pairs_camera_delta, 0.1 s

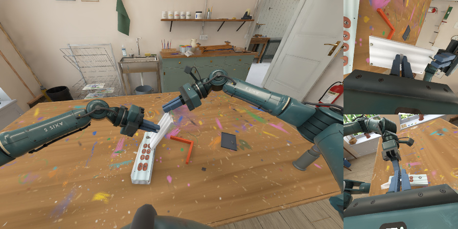R -20 -24 458, -87 46 15, -16 -57 81, 6. L -63 56 481, 84 33 44, 52 -74 -43, 6. Base. Camera 1283, 0 -80 -60

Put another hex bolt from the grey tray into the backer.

R: position x=-2 y=+2 z=+1 rotation rx=+2.0 ry=+5.7 rz=-7.6 grip=-6 | L: position x=+0 y=+0 z=+0 rotation rx=-0.2 ry=-0.1 rz=+0.1 grip=-6 | base forward=+0 left=+0 turn_left=+0.0
